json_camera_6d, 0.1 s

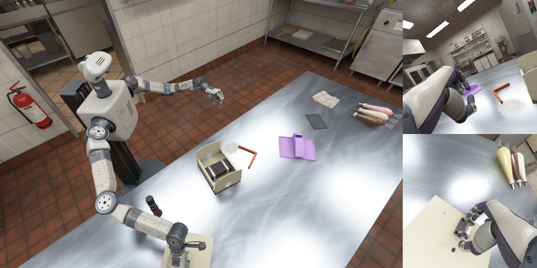R -79 588 877, 10 52 85, -19 85 -49, 58, tips 15 10 124, 23 83 125, 6 84 125, -10 40 66, -22 39 59. L 117 -191 1287, 42 89 18, -60 12 79, 3, tips 17 -34 107, 18 -60 108, 6 -43 74, -10 -40 66, -21 -39 59. Base. Camera 1075, -7 -66 -75
{"right": {"position": [-0.079, 0.588, 0.877], "rotation": [0.976, 0.112, -0.188, -0.193, 0.848, -0.493], "gripper": 0.058, "thumb": [0.015, 0.010, 0.124], "index": [0.023, 0.083, 0.125], "middle": [0.006, 0.084, 0.125], "ring": [-0.010, 0.040, 0.066], "little": [-0.022, 0.039, 0.059]}, "left": {"position": [0.117, -0.191, 1.287], "rotation": [-0.684, 0.440, -0.582, -0.596, 0.123, 0.794], "gripper": 0.003, "thumb": [0.017, -0.034, 0.107], "index": [0.018, -0.060, 0.108], "middle": [0.006, -0.043, 0.074], "ring": [-0.010, -0.040, 0.066], "little": [-0.021, -0.039, 0.059]}, "base": [0.000, 0.000, 0.000]}

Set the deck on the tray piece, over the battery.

{"right": {"position": [-0.079, 0.588, 0.877], "rotation": [0.976, 0.112, -0.188, -0.192, 0.848, -0.493], "gripper": 0.046, "thumb": [0.015, 0.017, 0.124], "index": [0.023, 0.078, 0.125], "middle": [0.006, 0.079, 0.125], "ring": [-0.010, 0.040, 0.066], "little": [-0.021, 0.039, 0.060]}, "left": {"position": [0.117, -0.191, 1.287], "rotation": [-0.683, 0.441, -0.582, -0.596, 0.124, 0.793], "gripper": 0.003, "thumb": [0.017, -0.033, 0.107], "index": [0.018, -0.060, 0.108], "middle": [0.006, -0.043, 0.074], "ring": [-0.010, -0.040, 0.066], "little": [-0.021, -0.039, 0.059]}, "base": [0.000, 0.000, 0.000]}
